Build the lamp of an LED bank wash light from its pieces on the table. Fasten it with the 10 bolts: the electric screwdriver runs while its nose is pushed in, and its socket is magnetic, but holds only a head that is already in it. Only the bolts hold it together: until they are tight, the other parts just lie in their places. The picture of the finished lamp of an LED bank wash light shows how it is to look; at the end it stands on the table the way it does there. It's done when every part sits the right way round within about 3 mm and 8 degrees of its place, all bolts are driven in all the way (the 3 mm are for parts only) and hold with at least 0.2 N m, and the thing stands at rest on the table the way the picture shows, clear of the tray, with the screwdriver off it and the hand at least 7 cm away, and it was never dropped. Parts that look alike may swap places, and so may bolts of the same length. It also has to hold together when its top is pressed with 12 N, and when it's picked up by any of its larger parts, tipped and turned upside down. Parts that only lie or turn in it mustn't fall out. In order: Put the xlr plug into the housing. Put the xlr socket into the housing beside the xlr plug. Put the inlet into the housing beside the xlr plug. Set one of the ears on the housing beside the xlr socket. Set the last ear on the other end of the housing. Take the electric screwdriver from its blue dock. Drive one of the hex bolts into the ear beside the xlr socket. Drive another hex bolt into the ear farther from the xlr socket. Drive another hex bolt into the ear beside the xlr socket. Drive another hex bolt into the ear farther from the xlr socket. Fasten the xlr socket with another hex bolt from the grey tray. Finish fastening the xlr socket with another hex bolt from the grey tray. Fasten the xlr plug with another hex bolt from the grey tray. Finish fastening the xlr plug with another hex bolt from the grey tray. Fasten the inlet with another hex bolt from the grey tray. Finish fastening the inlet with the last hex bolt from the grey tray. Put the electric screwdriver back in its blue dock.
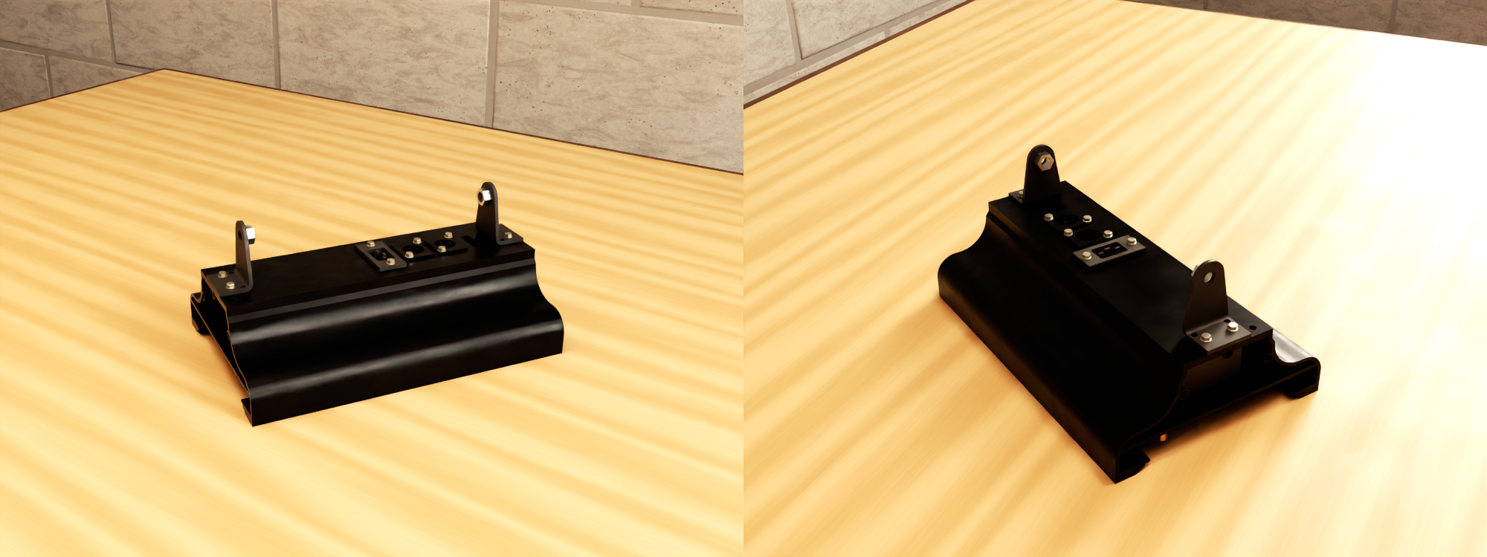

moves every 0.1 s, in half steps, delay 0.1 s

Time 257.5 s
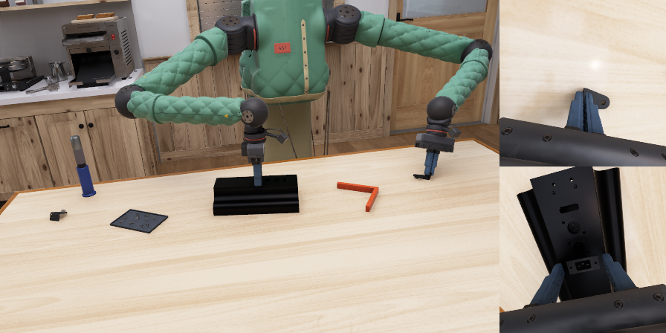C523 R497640549499600500494500400056e389585615 L636656567477591465403475500003e722580689

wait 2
R498490501 L498492501
R498482501 L498484501
R506468504499494498500 L494470500
R517458508500486494500 L490456502501500502500
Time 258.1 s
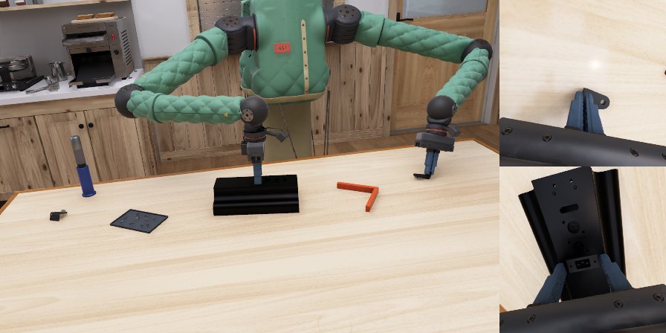C523 R497639548499600500494500400056e388584615 L636654567477591465403475500003e722580689

R537452515500474489500 L473452503502500510500
R555452522500460485500 L449452502503500518500
R565454525499452481500 L428454498505502522500e488510466
R570454527496450480472 L412456496505504528500
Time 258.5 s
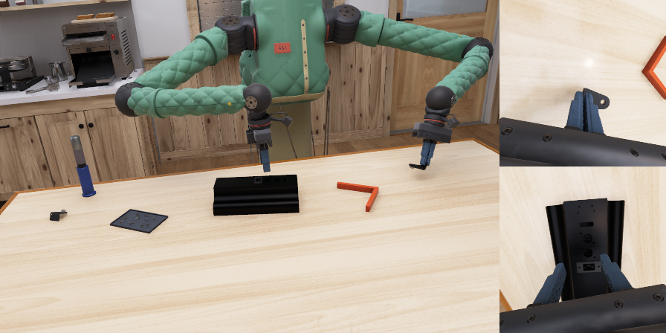C523 R505629552507600500514499401056e390582613 L630645567470589466405468499003e722578688

R567452526494450481500 L405458497506502530500
R567450526493448479500e526498478 L402456500509502531500
R570450527491448478500 L403454502509504531500
R570450527489450479500 L408456502508504529500
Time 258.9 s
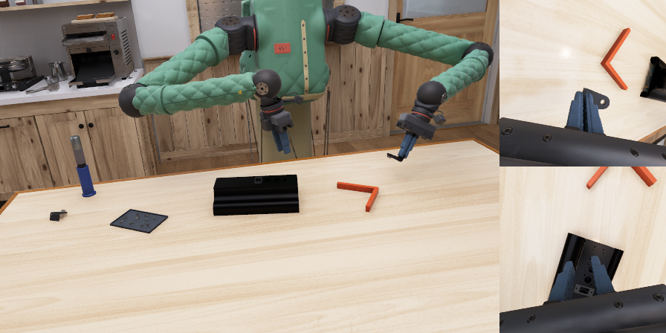C523 R521619557522598502551490414028e394582609 L610636566451582472414448499003e719582680

R571452529488450477500 L408456502508504529500e472526455
R568452528486452478500 L407454500509504531500
R571452529484452477500 L404452499509504531500
R569452525482454477500 L408454502510504528500
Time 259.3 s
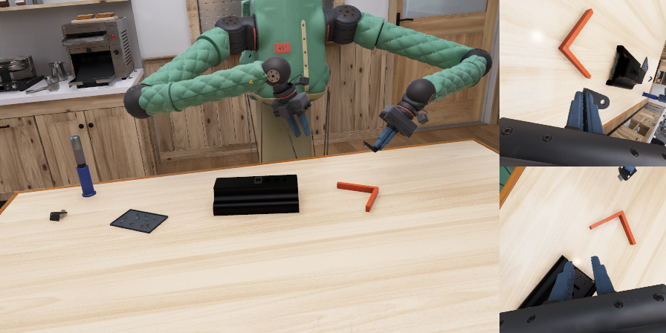C523 R537608564536593504576473441028e401583605 L589626567432571479428430497003e713587672

R561458522482458479500 L409454501510504528500
R552470521484466483500 L414456502510504528500
R537486515491480489500 L429464502508504523500
R519498509496492495500 L451474501504504516500
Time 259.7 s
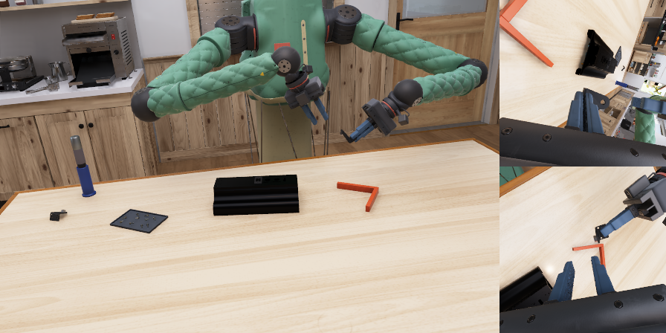C523 R550600569548587506585455471028e407585601 L570617566418556486444417493003e706595663

R506502504 L473486503503502507500
R502500504
L498496501
L498496501498500501500
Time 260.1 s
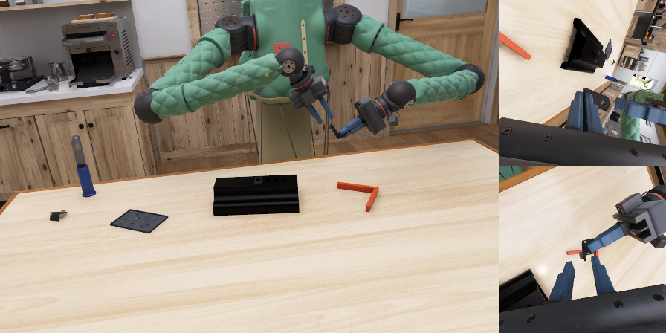C523 R553601569550587506585453475028e409586601 L563614566414550489450414491003e703598660

hold
L499498503
hold
hold
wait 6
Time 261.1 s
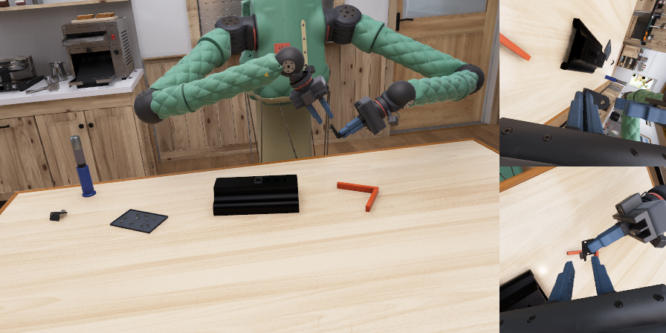C523 R553601569550587506585453475028e409586601 L563614566414550489451413492003e702598660

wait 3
R502502504
R508512503499500498500
R515524505
R520530507
R518528506
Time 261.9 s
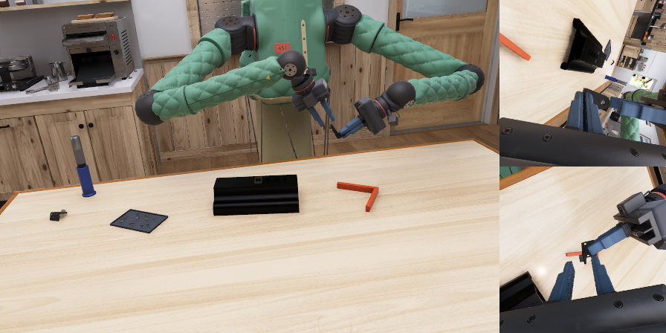C523 R555604570550586506584452475028e410588601 L563614566414550489451413492003e702598660

R512524503
R505512502499500498500e508506499
R502504504
hold
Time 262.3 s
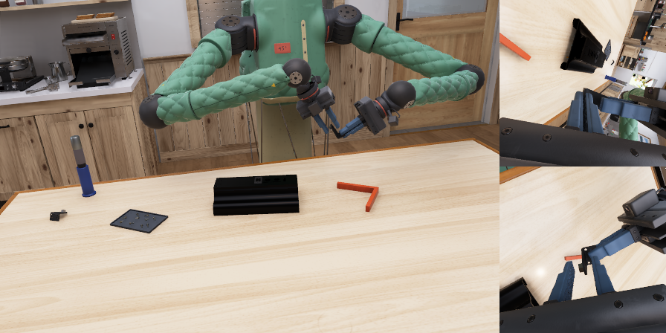C523 R559609570551586506584452475028e412591600 L563614566414550489451413492003e702598660

hold
R498496501
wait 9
R499498503500500500472
hold
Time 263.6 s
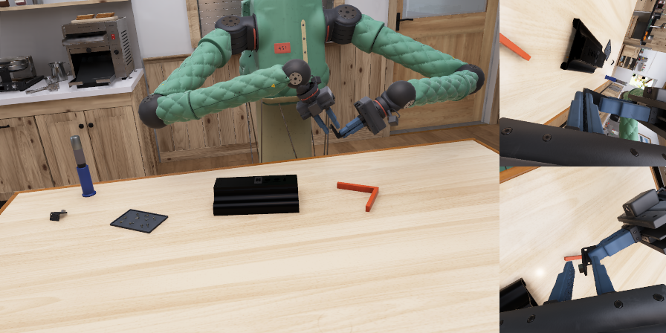C523 R559610570551586506584452475028e412591601 L563614566414550489451413492003e702598660

hold
R498496501
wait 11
L499498503500500500520
hold
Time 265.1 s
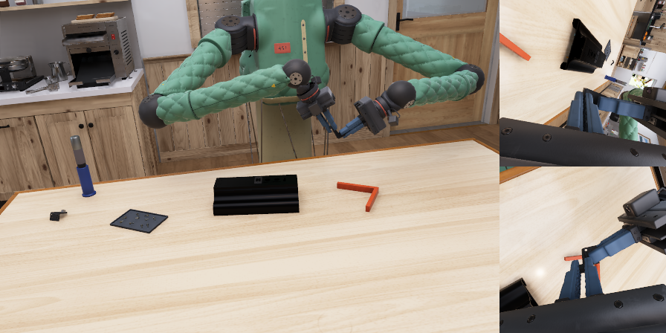C523 R559610570551586506584452475008e412591600 L563614566414550489451413492003e703598660

hold
hold
hold
L503494501
L510490502
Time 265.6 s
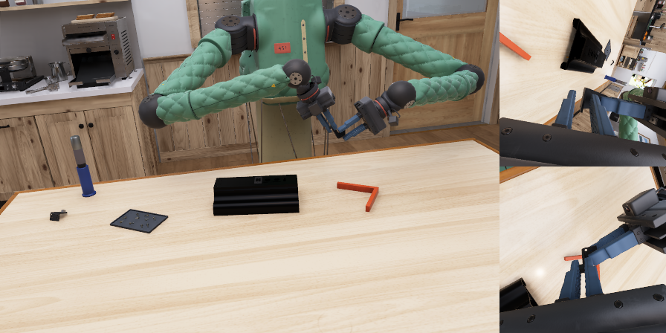C523 R559610570551586506584452475008e412591600 L563614566414550489451413492023e703598660

L521484504
L533478506
L539476505501500497500
L537478506502500495500
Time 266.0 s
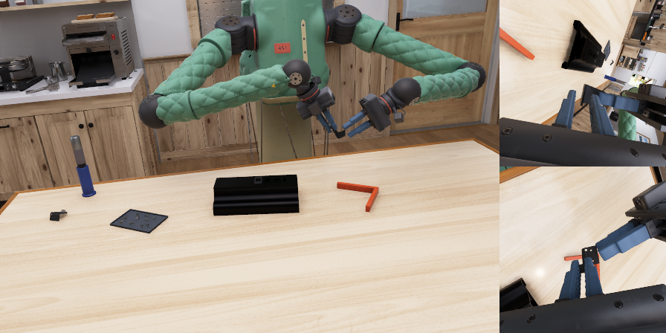C523 R559610570551586506584452475008e412591600 L568611567414550489451413492023e705596663

R494494500 L531484506501500487500
R487490499499500503500 L522494506501500478500
R472492490499498507500 L515504505505500470500
R455498480497494514500 L510508504505500465500
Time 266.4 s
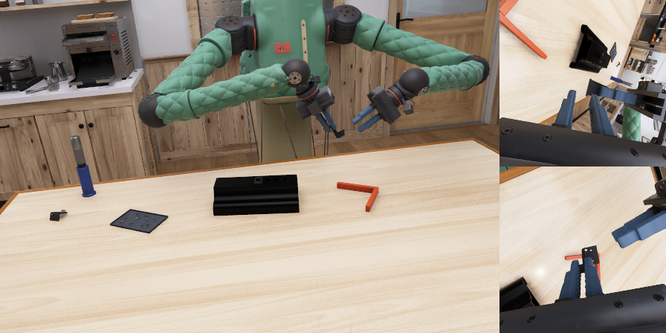C523 R558609570550586505584453475008e411590601 L575609568419558489442419491023e709590664

R436512466494492522500 L510508502503502462500e488460455
R423526457491490530500 L512508503503500462500
R414536452491490534500 L512508503505500461500
R412540450491490536500 L512508503505500461500
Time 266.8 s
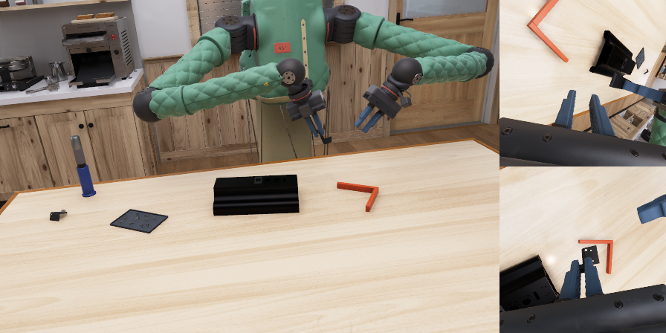C523 R545612563536593504592465482008e408584601 L578612568438578491423437488023e708581657

R412538452493490535500 L510506504505500461500
R416536455495488535500 L513506505505500461500
R433532465495490528500 L512504503503500462500
R451532477496494521500 L515504505503500462500
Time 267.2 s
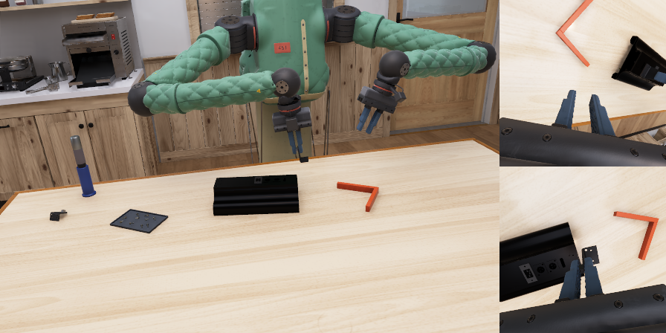C523 R526621552511599502599490491008e405579601 L582614569463593495408462486023e703574648

R474530489498498512500 L513504505503502462500
R491522499 L513504505504500464500
R499512503498500501500 L510500504503500471500
L508500503502500480500
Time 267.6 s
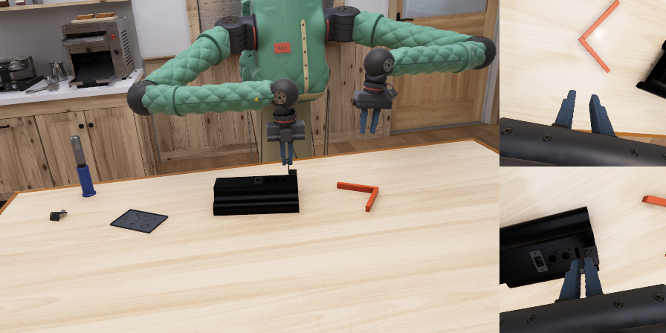C523 R519628549501600500600499494008e405578601 L585616569490599498402490486023e698569639

L504498505502500488500
L502498504
hold
hold
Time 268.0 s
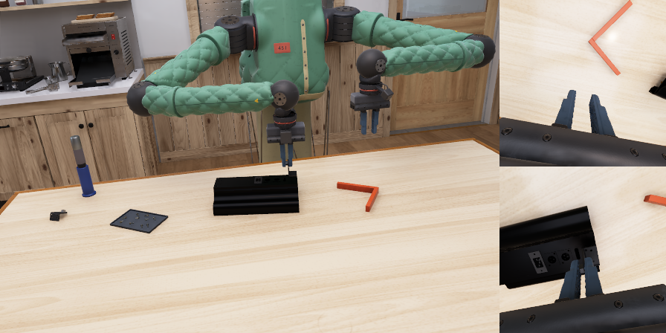C523 R519629549500600500600500494008e405579601 L586616569500600499401500486023e695567636

hold
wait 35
R499504503
R500512504
R500516504e507506497
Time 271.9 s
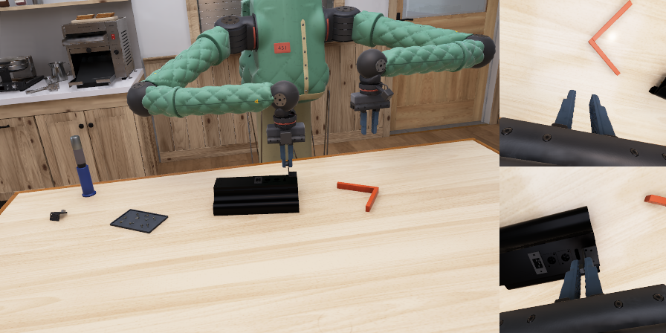C523 R519630549500600500600500494008e404579601 L586616569500600499401499486023e695567636

R501512502 Le494496492
R500506500
R501504502
R500502500
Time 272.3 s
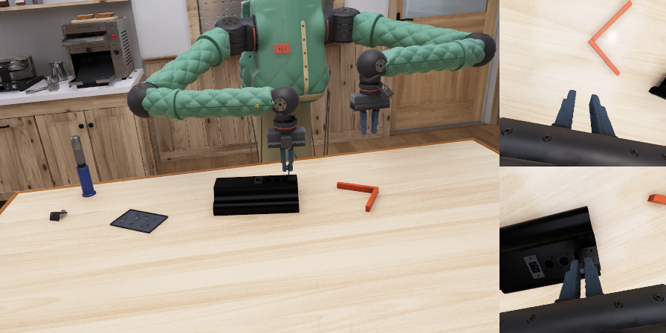C523 R520633549501600500600499494008e404580601 L586616569500600499401499486023e695566635

hold
R500500500 L501498502
R501500502
hold
R498498505
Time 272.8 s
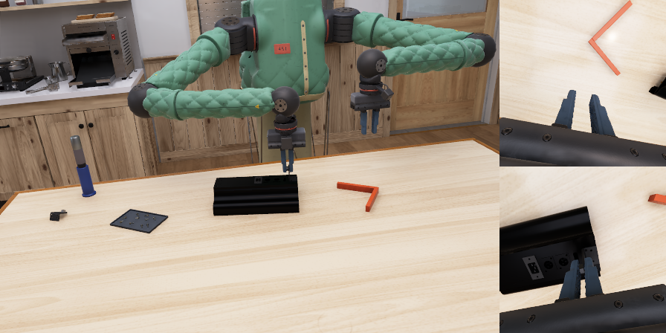C523 R520633549500600500600500494008e405581601 L587616569500600499401499486023e695566635

R497498503
R496498502
R498500501
R500502500498500501500
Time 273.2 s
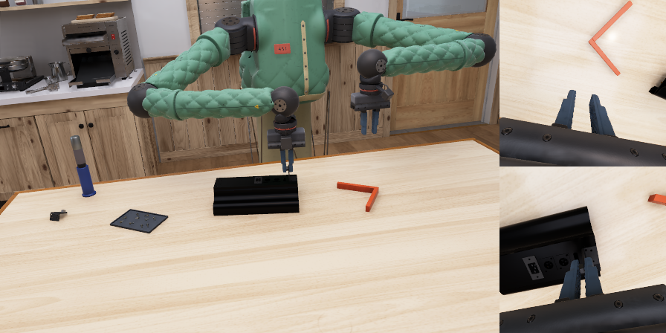C523 R520634549501600500600499494008e404581602 L587617569500600499401499486023e695566635

hold
hold
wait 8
R499502503
hold
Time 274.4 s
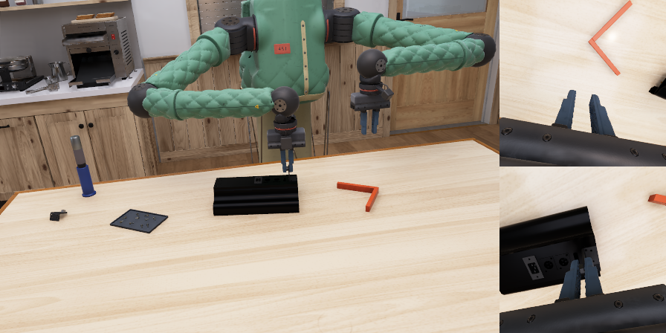C523 R520634549501600500600499494008e404581601 L587616569500600499401499486023e695566635

R499502503498500501519
hold
hold
hold
hold
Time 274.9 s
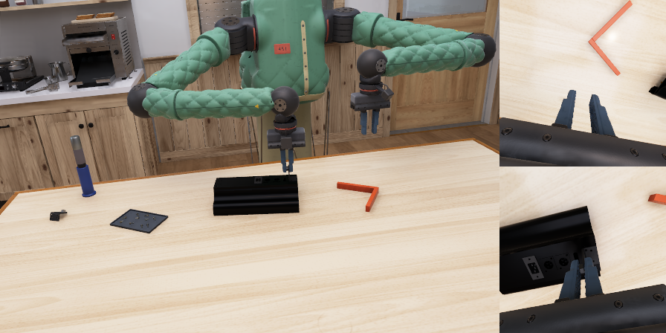C523 R520633549501600499600499494008e404581602 L587616569500600499401499486023e695566635

hold
hold
hold
hold
hold
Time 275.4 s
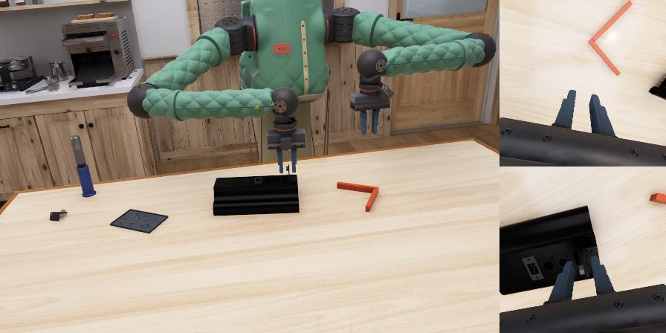C523 R520634549501600499600499494027e404581602 L587616569500600499401499486023e695566635

hold
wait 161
R501490502 L499484503
R501482502 L502468504
R499468503 L502444504
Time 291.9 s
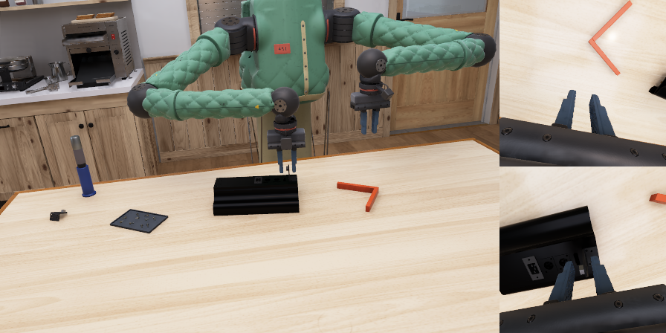C523 R520634549501600499600499494027e404581601 L587615569500600499401499486023e695565635

R500456504 L500422504
R502444504 L500410504
R502438504e508474488 L498410505
R499430503 L497428503502500499500
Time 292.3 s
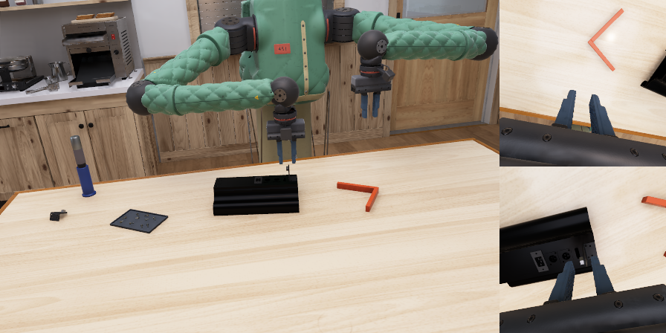C523 R520625549501600499600499494027e404577601 L587600570500600498401499486023e696559635

R501420502 L498448501
R502412499502500499500 L498474501
R500406500503500501500
R498410501
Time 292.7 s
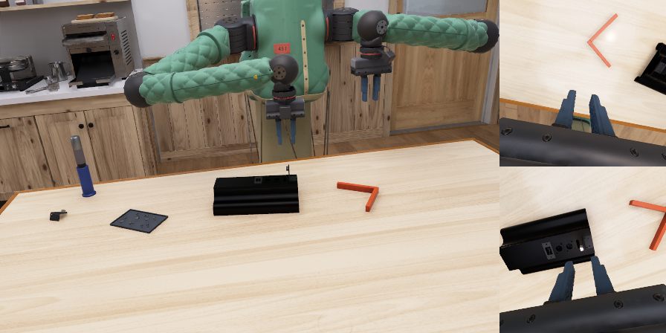C523 R520608549501600499600499494027e404570598 L586589570500600499401500486023e695554633

R499414503
R500434504e511470489
R499454503e507464491
R498476501
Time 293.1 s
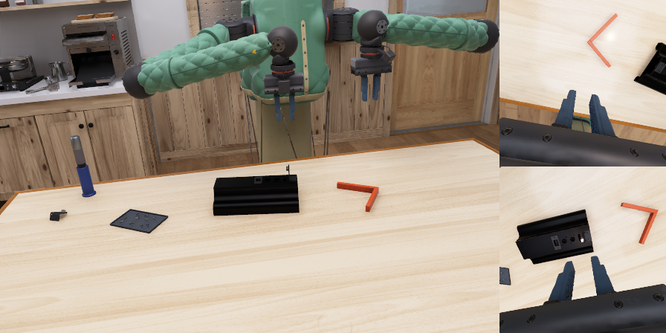C523 R520591549500600500600500494027e406561596 L586589570500600499401500486023e695554633

hold
R501498502
hold
hold
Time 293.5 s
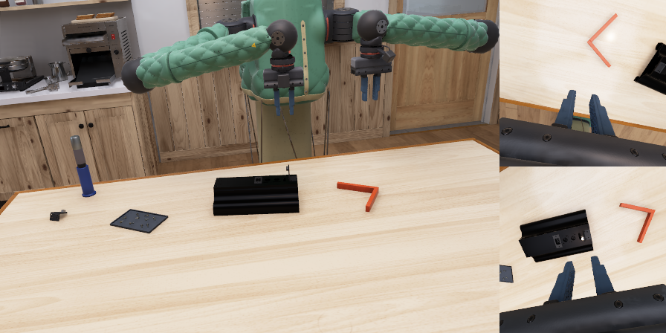C523 R520588549500600500600500494027e405558596 L586589570500600499401500486023e695554633

hold
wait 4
B500497500
B500491500
B500484500
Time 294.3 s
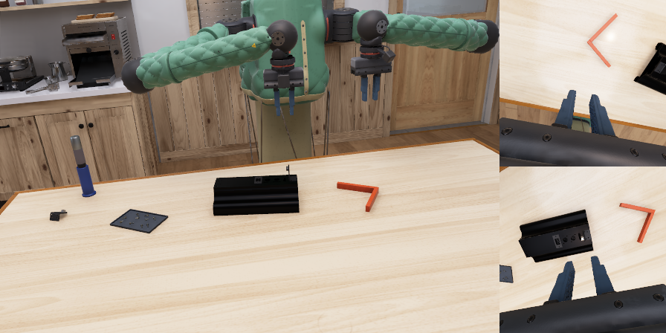C523 R519588549500600500600500494027e405558596 L586589570500600499401500486023e694554633

B500478500
B500471500
B500464500
B500459500
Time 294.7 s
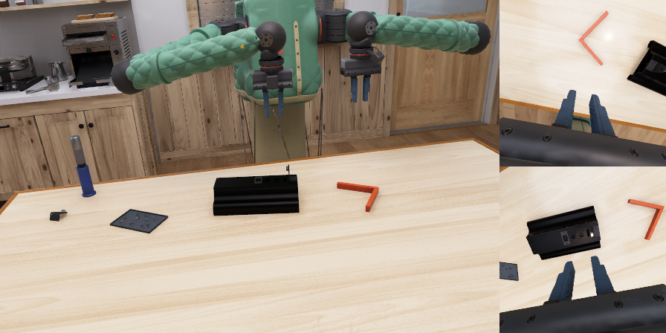C523 R510588548500600500600500494027e395558595 L576589569500600499401500486023e684554631

B500453500
B500449500
B500444500
B500441499
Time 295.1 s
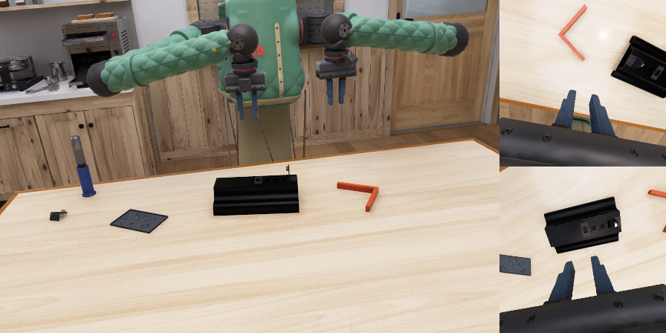C523 R490588546500600500600500494027e375558592 L557589566500600499401500486023e665554629

B500439499
B500436500
B500437500
B500437499
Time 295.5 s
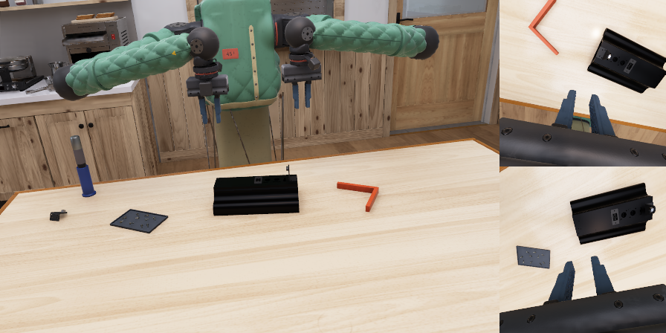C523 R463588542500600500600500494027e349558589 L530589563500600499401500486023e638554626

B500439499
B500439500
B500442500
B500446500
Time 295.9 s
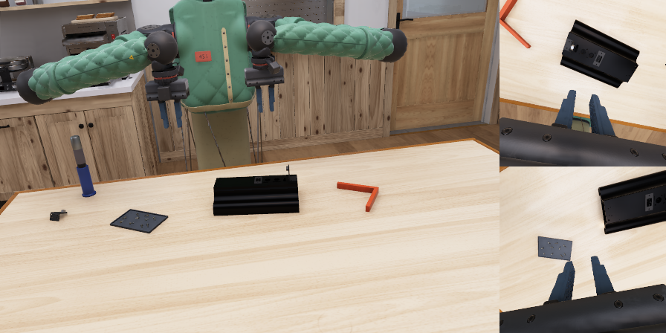C523 R436588539500600500600500494027e322558586 L502589559500600499401500486023e611554622

B500451500
B500456500
B500462500
B500467500
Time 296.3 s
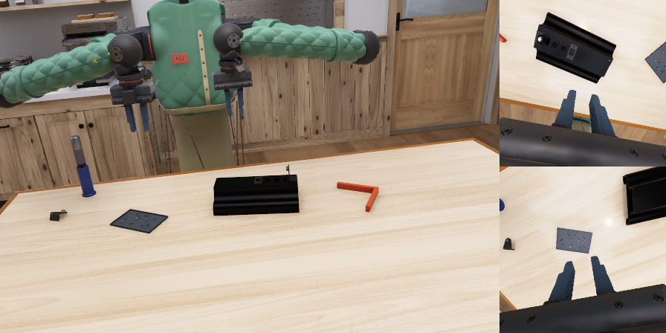C523 R414589536500600500600500494027e300558583 L480589557500600499401500486023e589554620

B500474500
B500481499
B500487500
hold
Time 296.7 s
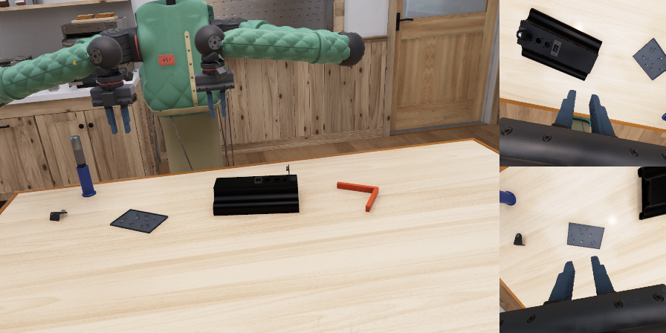C523 R402588535500600500600500494027e288558582 L468589555500600499401500486023e577554618

hold
hold
hold
hold
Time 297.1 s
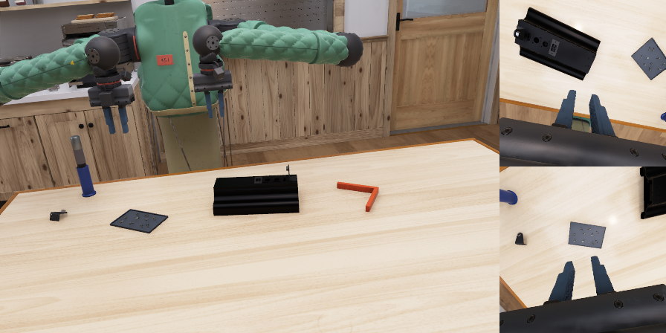C523 R401588535500600500600500494027e287558582 L468589555500600499401500486023e576554618

hold
hold
hold
hold
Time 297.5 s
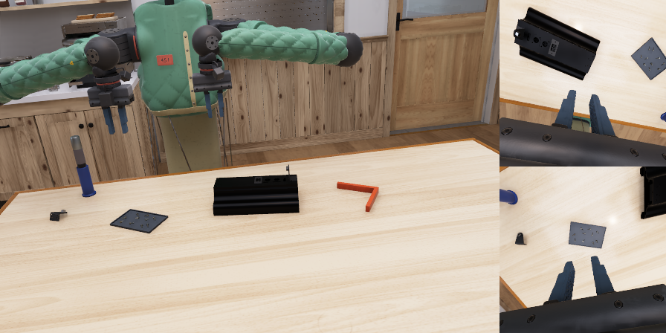C523 R401588535500600500600500494027e287558582 L467589555500600499401500486023e576554618

hold
hold
hold
hold
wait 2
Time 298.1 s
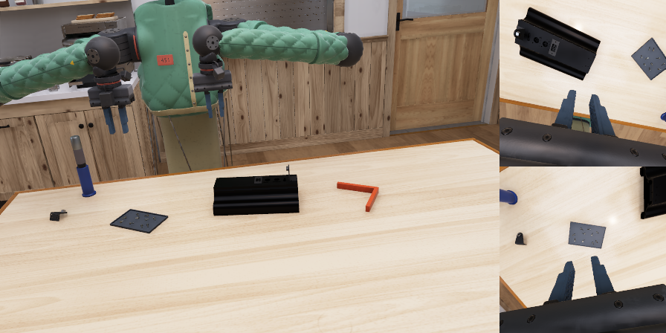C523 R401588535500600500600500494027e287558582 L468589555500600499401500486023e576554618

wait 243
R494502502500500500521
R483512505500502500500
R465524509500504500500
R446540510500506500500
R431550512500508500500
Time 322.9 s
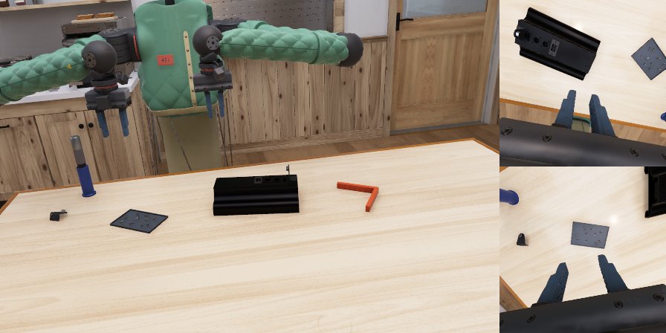C523 R397592535500600500600500492048e283560584 L468589555500600499401500486023e576554618

R423556513500508500500
R421558514500508500500
R424558510499508498500
R425558508500508500500e451516549
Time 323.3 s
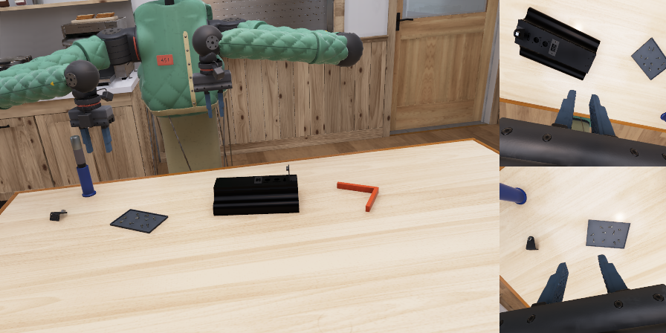C523 R381604538500600500599500486048e270565595 L468589555500600499401500486023e576554618

R428560509500508500500
R429558511498508501500
R427558511498510501500
R429556511500510500500
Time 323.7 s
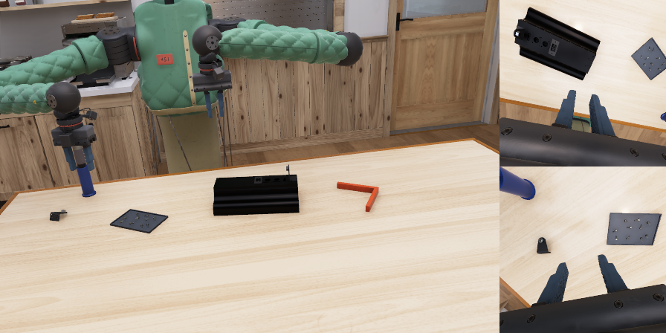C523 R364618539501600499598499480048e258568608 L468589555500600499401500486023e576554618

R428556509500508500500
R424558510500508500500
R427556511500508500500
R431556512500508500500
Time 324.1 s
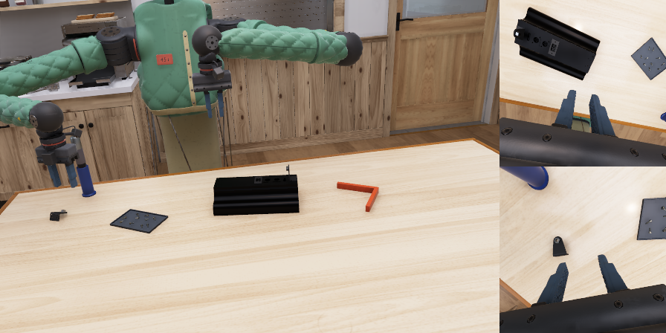C523 R348631541501600500596499474048e249569620 L467589555500600499401500486023e576554618

R446548510498506501500
R460542508498504501500e491502515
R484524503500502500500
R496512502
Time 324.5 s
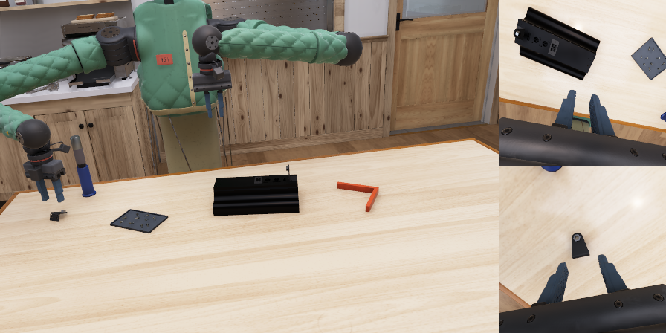C523 R335643543501600499595499469048e243569628 L467589555500600499401500486023e576554618

hold
hold
hold
hold
hold
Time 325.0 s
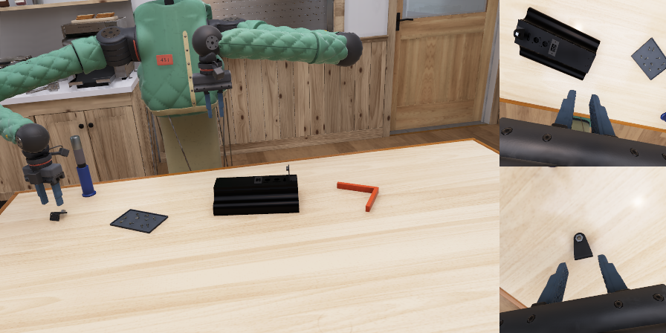C523 R335645543501600499595499469048e243570629 L467589555500600499401500486023e576554618

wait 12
R501504502
R502516499
R502528499499500503500
R503538501
